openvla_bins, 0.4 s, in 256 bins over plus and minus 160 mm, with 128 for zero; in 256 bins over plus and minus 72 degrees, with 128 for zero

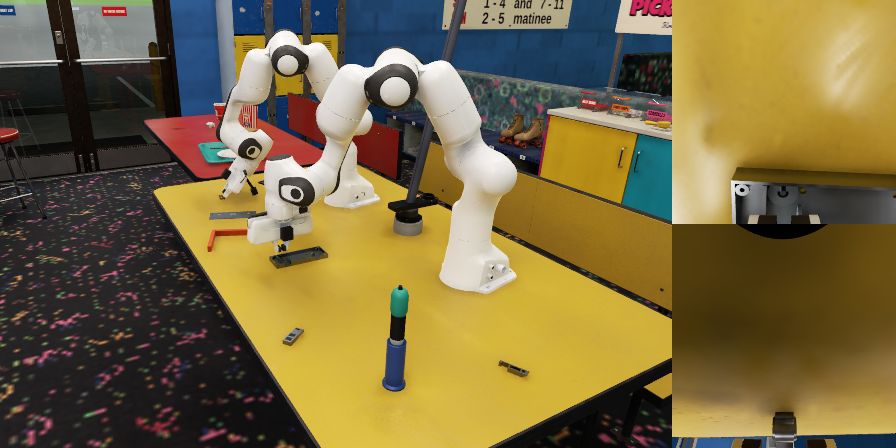R -440 -127 2063, -60 79 13, 28 37 -89, 24. L -166 71 1560, -3 91 41, 86 -19 48, 8. Camera 711, 1 -92 -39

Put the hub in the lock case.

124 133 128 128 128 128 77 128 128 128 128 128 128 28
